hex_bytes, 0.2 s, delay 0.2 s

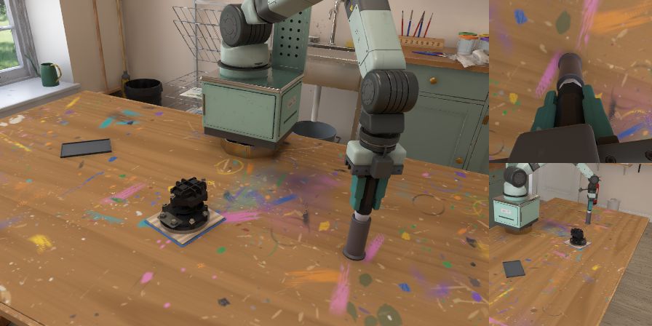R 252 413 632, 0 100 0, -100 0 -7, 30. Camera 545, 2 47 88, 100 -3 0

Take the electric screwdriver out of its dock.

800800764800800800FFF
